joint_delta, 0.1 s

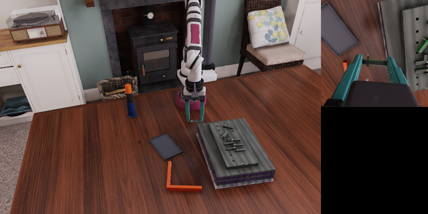R joints 19 16 113 -12 55 169, 350 -110 935, 8 1 -100, 41 91 4, 43. Camera 1127 -416 1604, -79 17 -59, 25 97 -5

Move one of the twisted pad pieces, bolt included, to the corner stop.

R568445581564319462496
